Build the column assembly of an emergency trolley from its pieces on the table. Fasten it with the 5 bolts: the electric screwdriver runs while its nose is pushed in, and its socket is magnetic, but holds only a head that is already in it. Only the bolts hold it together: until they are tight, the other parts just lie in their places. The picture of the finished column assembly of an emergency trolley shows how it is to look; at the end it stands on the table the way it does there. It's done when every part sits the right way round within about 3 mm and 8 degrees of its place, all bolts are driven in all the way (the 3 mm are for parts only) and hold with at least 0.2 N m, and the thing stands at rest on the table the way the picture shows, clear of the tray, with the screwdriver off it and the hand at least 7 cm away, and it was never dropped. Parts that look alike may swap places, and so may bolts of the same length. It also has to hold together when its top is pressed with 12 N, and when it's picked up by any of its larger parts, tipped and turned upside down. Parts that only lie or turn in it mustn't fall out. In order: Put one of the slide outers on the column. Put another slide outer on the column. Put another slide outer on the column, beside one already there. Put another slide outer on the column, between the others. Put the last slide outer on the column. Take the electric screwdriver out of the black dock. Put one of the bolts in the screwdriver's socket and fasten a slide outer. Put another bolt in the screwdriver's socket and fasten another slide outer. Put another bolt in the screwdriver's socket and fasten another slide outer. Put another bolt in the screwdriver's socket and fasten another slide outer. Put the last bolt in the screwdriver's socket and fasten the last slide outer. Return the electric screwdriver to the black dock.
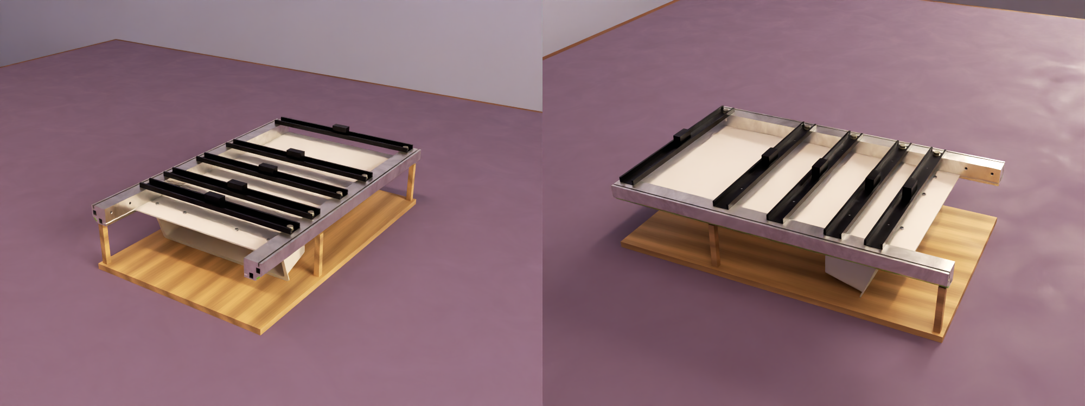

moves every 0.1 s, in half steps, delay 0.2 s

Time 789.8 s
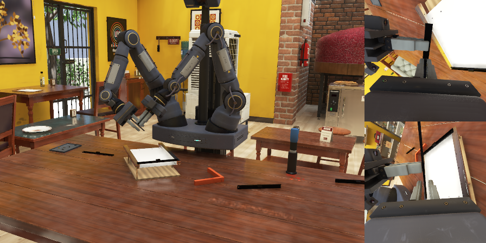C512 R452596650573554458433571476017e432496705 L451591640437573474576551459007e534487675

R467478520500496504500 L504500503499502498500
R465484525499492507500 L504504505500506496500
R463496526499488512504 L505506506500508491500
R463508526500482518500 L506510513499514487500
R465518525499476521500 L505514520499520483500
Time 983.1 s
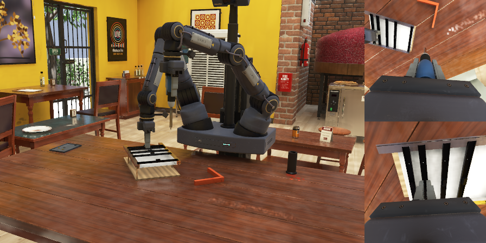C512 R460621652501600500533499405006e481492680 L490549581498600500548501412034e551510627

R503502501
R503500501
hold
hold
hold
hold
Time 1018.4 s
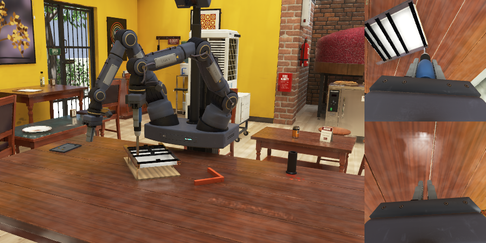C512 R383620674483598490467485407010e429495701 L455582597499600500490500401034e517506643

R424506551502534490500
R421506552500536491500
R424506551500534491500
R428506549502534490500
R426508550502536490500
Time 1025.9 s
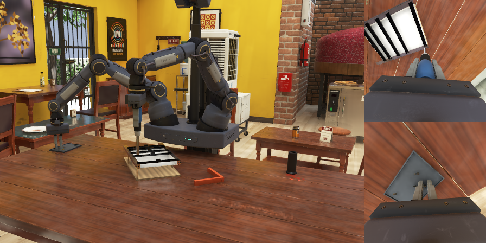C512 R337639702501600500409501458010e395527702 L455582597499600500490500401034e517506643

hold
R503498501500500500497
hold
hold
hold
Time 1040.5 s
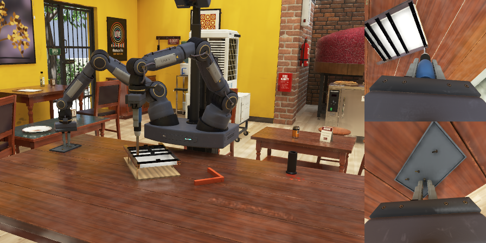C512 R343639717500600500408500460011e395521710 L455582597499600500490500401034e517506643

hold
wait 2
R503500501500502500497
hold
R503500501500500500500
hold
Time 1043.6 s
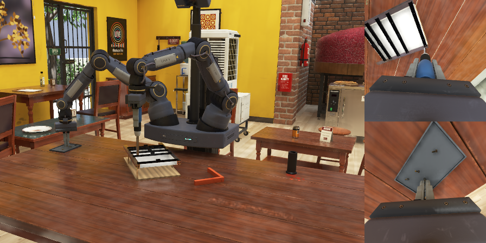C512 R343639717500600500408500461002e395521710 L455582598499600500490500401034e517506643

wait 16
R503498501 L502496504
R503492501 L499496507503498501500
R503482501 L498496514505494502500
R502468499 L494498525510490502500
R507456497499498498500 L487498539514486502500
R521448488497496495500 L482498552520482504500
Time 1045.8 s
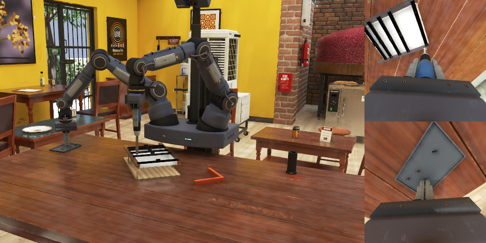C512 R343637717500600500408500461002e395520710 L454582599499600502492502400034e517506643

R536450479498494490500 L479496558520480506500
R555458468495490485500 L478496561522478505500
R571470458493488479500 L476496562524478504500
R586482447490484474500 L475496565524478504500
R590490438489482472500 L476494562522478505500
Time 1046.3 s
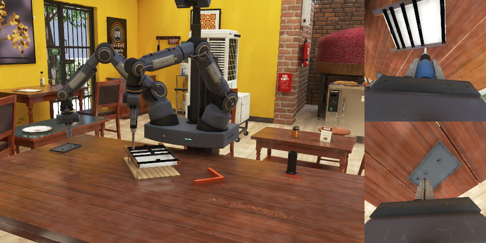C512 R352625711510599497411507455002e403510711 L448582614492597521511522403034e516506644

R595488438488482470500 L476494566525476506500
R595488444488482470500 L476494566525476506500
R599490443488482470500 L476492566524478504500
R595492444489484472500 L477492559522480505500
R597492444489484472500 L477498555520480504500
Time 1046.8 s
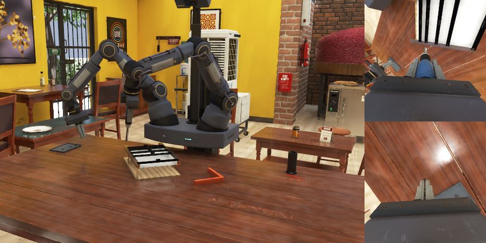C512 R375622697534594491423523441002e406508710 L441582630483591538528542413034e517505644

R598492441488482470500 L480502547515484504500
R599490443488482470500 L486504537511490504500
R599488443487482473500 L492504526508492503500
R591488444487484473500 L496504515
R579486448491486476500 L499502507
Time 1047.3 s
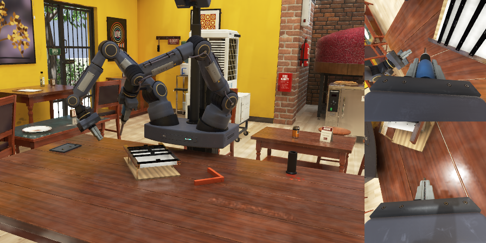C512 R401620681560580490442534426002e407509706 L434582644473583549539556427034e517504645

R564482453493488479500 L500500504
R549480464493492485500
R533480476496494491500
R520482486
R510488493499500498500
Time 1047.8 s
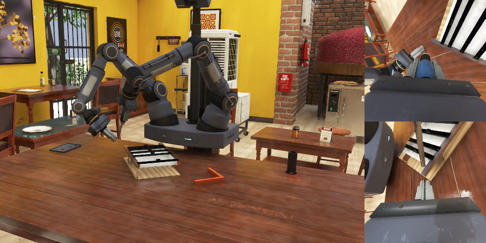C512 R422615666576564493460538417002e408511700 L433583646471582550540557429034e517504645

R505492497
hold
hold
hold
hold
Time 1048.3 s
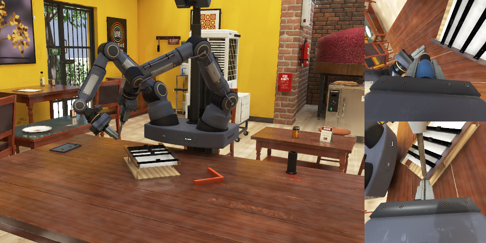C512 R423613665577563493461538416002e409511700 L433583646471582550540557429034e517504645

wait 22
R504496498
R505492497498500501500
R505490497
R505490497
hold
R504496498
hold
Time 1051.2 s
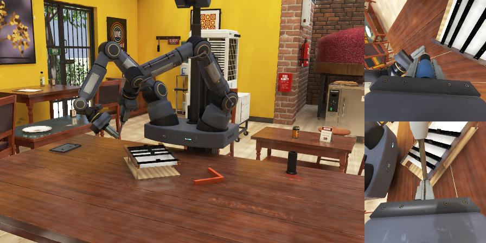C512 R424612664577563492461538416002e409509700 L433583646471582550540557429034e517504645

R506498499
R507498501
R505496502
R501496502
R498496501
hold
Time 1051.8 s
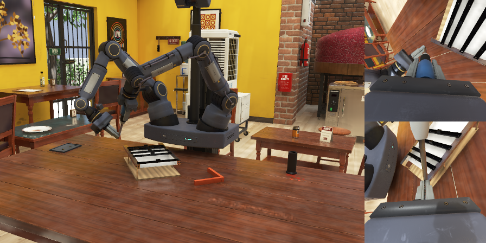C512 R424611664577563493461538416002e410509700 L433583646471582550540557429034e517504645

R499498498
R503500496
R505500497 L504498503500502500500
R506498499 L504498503497512508500
R507498501 L504498503492526517500
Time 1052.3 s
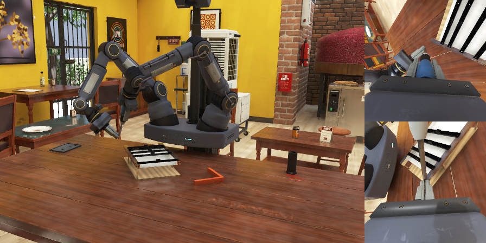C512 R424612664577563493461538416002e409510700 L433583646472582549540557428034e517504645

R506496504 L501498502490532520500
R504496505 L501496502490532520500
R500496504 L501498502490530522500
R499496503 L501498502490530522500
R500496500 L503498501490530520500
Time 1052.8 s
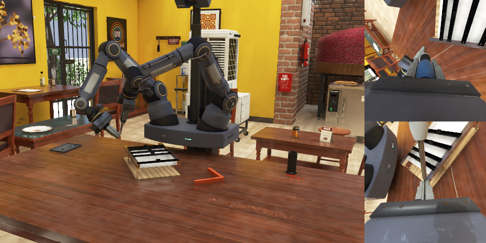C512 R424612664577563492461538416001e410509700 L434583646472582550512555417034e518505643

R501498497 L503498501487532519500e500502496
R503498496 L504498500487532519500
R504498498 L505498502489532518500
L505498502491532519500
L504498503491532518500
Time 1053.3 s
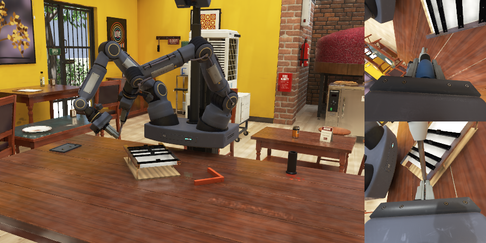C512 R424611664577563493461538416002e409509700 L434583646471582550473543414034e520506641

L502498504489532518500
L502498504491532519500
L503498501491532519500
R502496499 L503496501491532519500
L503496501490532520500
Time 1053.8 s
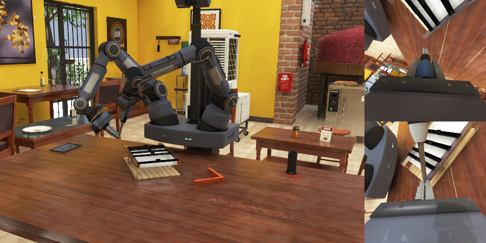C512 R424611664577563493461538416001e409509700 L434583647471582550442527423034e521508638

L503498501491532518500
L503498501489532518500
R503498501 L504500500491528518500
L504500500497512508500
L503500501503494496500
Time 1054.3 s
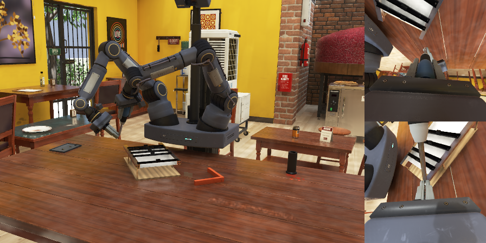C512 R424611664577563492461538416001e410509700 L434583646472581551419508442034e522510635

R503498501 L501498502504490494500
hold
hold
hold
hold
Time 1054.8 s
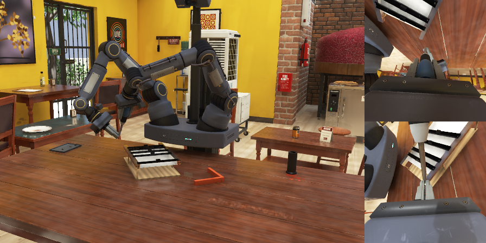C512 R424611664577563492461538416002e410509700 L434583646472581551421511440034e522510635

hold
hold
hold
hold
L503498501500500500500
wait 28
R503498501500500500509
hold
hold
hold
hold
hold
hold
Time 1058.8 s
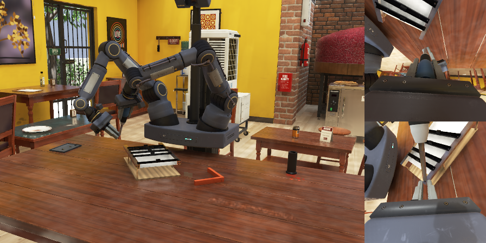C512 R424611664577563493461538416011e410509700 L434584646472581551421511440034e522510635

L503496501
L504494500
L505492497498500501500
L506490495497502499500
L511490490493506499500
L515490484490510498500
R499496503 L521490475486516498500
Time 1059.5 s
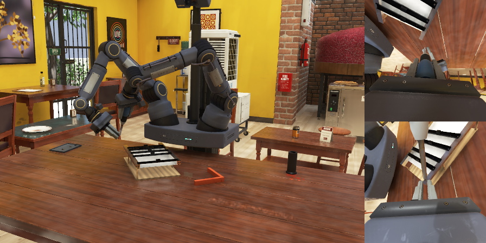C512 R424611664577563493461538416011e410509700 L434582646473582550421510440034e522509636

R495494503 L525492468480520496500
R496490500499500503500 L522494468476522496500
R502488495497500504500 L521494468476524496500
R518488487496502506500 L523494465476524496500
R538490478498506510509 L524496462474524497500
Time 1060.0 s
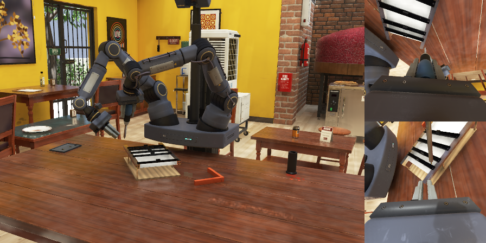C512 R423610664577564492461537416011e410509701 L439581639483590540412505452034e522508638

R562494467496508515500 L522494463474526497500
R575500463494508516500 L522492466475524494500
R584502458492508517500 L522494468475524494500
R587502455493508519500 L520498471476524496500
R592500455493510519500 L519502474479520497500
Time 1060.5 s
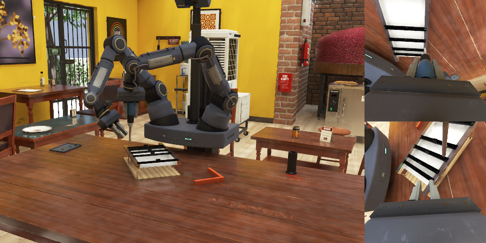C512 R435609656569571486453530417020e417502702 L444580629495598520404500474034e521506641

R595498453493510519500 L516506477483516497500
R594500456493508519500 L512514483488512499500
R595502458492508517500 L508520489493508499500
R590502460494510516500 L505522496
R584502463494510516500 L503522501
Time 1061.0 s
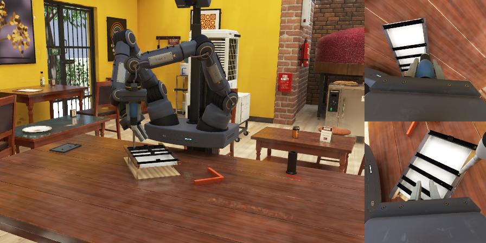C512 R463610643553581476442514420020e432495698 L449583621500600502400500492034e521504642

R576504465494508516500 L501514502498500501500
R561510469495506513500 L501504502
R543516478495504509500 L499500503
R529522486
R515522493498502501500
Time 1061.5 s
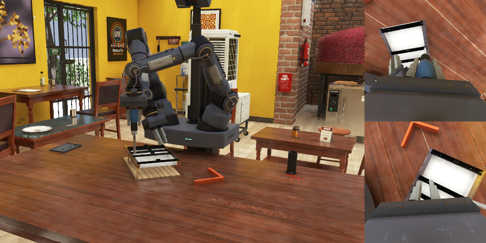C512 R483612633539586469435502424020e447495690 L449588621500600501400500493034e520505642

R504520498
R501514502
R501510502
hold
hold
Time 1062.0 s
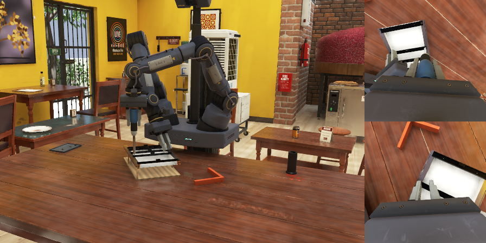C512 R485618631538587467434501425020e444499685 L449588621500600501400500493034e520505642

hold
hold
hold
hold
hold
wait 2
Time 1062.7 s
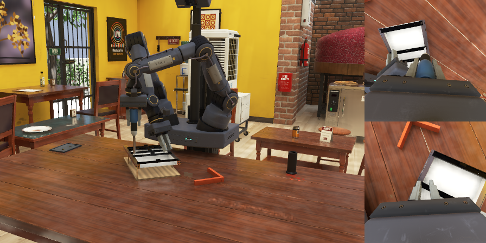C512 R485618631538587467434501425020e444499685 L449588621500600501400500493034e520505642

hold
hold
hold
hold
hold
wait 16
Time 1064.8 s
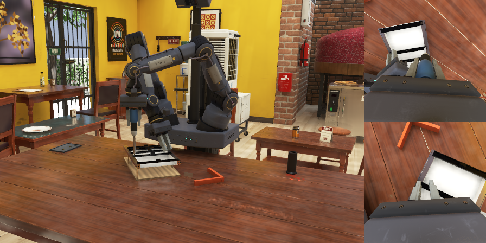C512 R485618631538587467434501425020e444499685 L449588621500600501400500493034e520505642

hold
hold
hold
hold
hold
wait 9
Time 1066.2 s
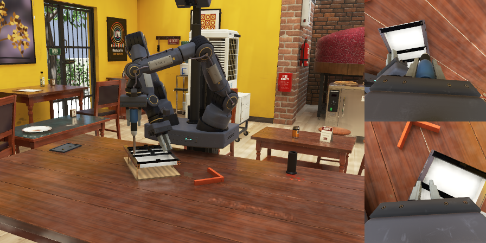C512 R485618631538587467434501425020e444499685 L449588621500600501400500493034e520505642

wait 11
L501498502
R503500501 L501500502
R503502501 L498504501
R502506499499500503500 L498506501
R500506500 L500506500
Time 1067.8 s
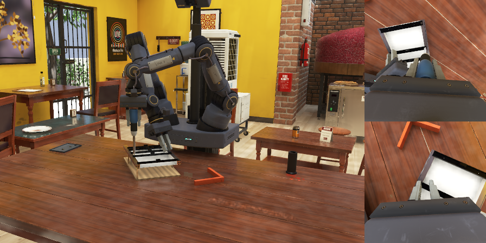C512 R485618631538587467434501425020e444500685 L448588621500600501400500493034e520505642

R504504503 L501504502
L501504502
R501500502 L503504501
L503506501
L503506501
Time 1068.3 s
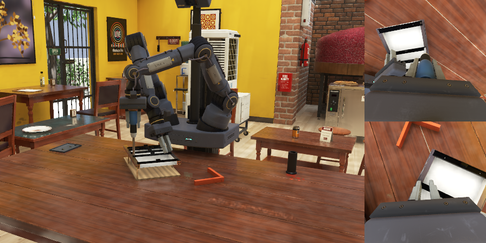C512 R486619631537587467434500425020e444500684 L448590621500600501400500493034e519506641

R501500502 L502506499
hold
hold
L504504498500500500500
L503500501
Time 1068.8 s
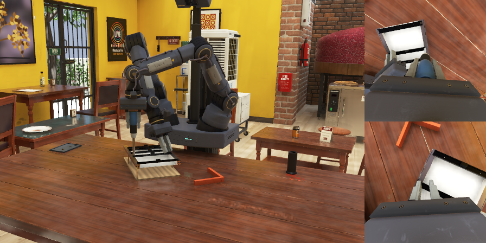C512 R486620631537587467434500425020e444500683 L448591620500600501400500493034e519506641

L504498503
L503498505
L500498504
L499498503
L498498501
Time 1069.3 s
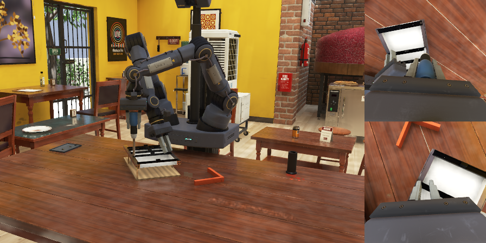C512 R486620631537587467434500425020e444500684 L448591621500600501400500493034e519506641

hold
L500498500
L502498499
L505498497
hold
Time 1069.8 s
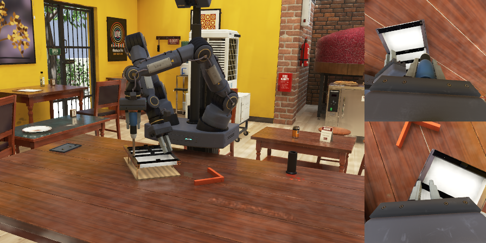C512 R486620631537587467434500425020e444500684 L448591620501600502400501493034e519506641

hold
L503498501
hold
hold
hold
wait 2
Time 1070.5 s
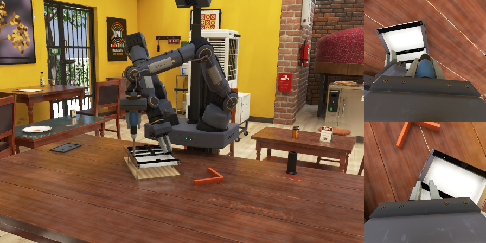C512 R485620631537587467434500425020e444500684 L449591620500600502400500493034e520506641

R501500502 L501498502
R501504502
L501500502
R501502502 L501502502
R501502502 L502504504
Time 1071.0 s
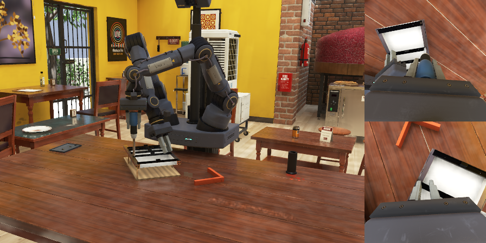C512 R485620631537587467434500425020e443501683 L448591620500600502400500493034e519506641

L502506504
L501508502
hold
L503506501
L503506501
